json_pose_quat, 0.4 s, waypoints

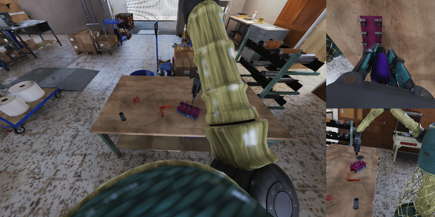R 680 -647 1015, 1 1 -100, 33 -95 0, 29. Base. Head -27 47. Camera 120 -36 1620, 61 -31 -73, -45 -89 0
{"arm": {"position": [0.680, -0.647, 1.015], "rotation": [0.003, -0.986, -0.165, -0.006], "gripper": 0.029}, "base": [0.000, 0.000, 0.000], "head": [-0.471, 0.819]}

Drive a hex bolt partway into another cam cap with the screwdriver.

{"arm": {"position": [0.680, -0.647, 1.009], "rotation": [0.003, -0.986, -0.165, -0.005], "gripper": 0.015}, "head": [-0.462, 0.814]}
